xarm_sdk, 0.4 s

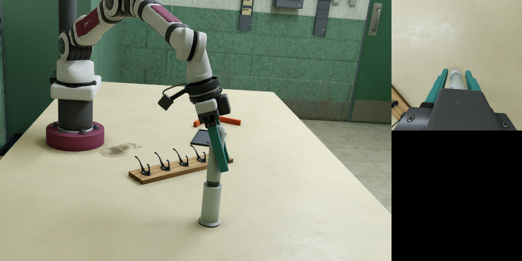R 382 -466 903, 34 -6 -94, -17 -99 0, 42. Camera 238 -1351 1252, 9 95 -31, 99 -7 8
arm.set_servo_cartesian([381.6, -465.5, 903.2, 179.8, -20.4, -9.8])
arm.set_gripper_position(442)

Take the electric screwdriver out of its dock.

arm.set_servo_cartesian([371.7, -464.8, 894.6, 179.8, -19.8, -9.8])
